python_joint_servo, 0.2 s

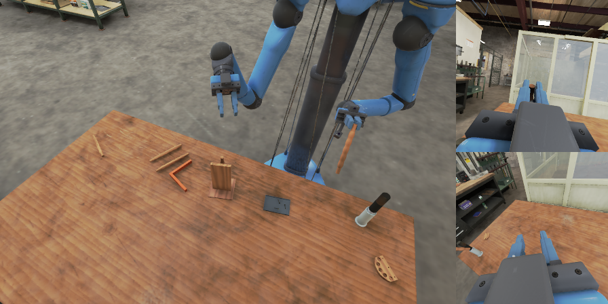R joints 26 20 135 51 -101 -21, 543 -252 1233, 77 48 -42, 53 -85 0, 34. L joints -46 -35 137 -110 -51 93, 374 135 1184, 91 9 41, 11 -99 -3, 13. Torso joints 720. Base. Camera 1079 4 1724, -59 -28 -76, -43 90 -1
right.servo_j([0.454, 0.347, 2.357, 0.890, -1.761, -0.372])
right.gripper.move(0.034)
left.servo_j([-0.795, -0.610, 2.382, -1.921, -0.887, 1.623])
left.gripper.move(0.013)
torso.move(0.720)
base.move(0.000, 0.000, 0.000)

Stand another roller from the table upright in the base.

right.servo_j([0.470, 0.346, 2.349, 0.904, -1.759, -0.380])
left.servo_j([-0.817, -0.599, 2.379, -1.915, -0.902, 1.600])
left.gripper.move(0.000)
base.move(0.000, -0.013, 0.000)
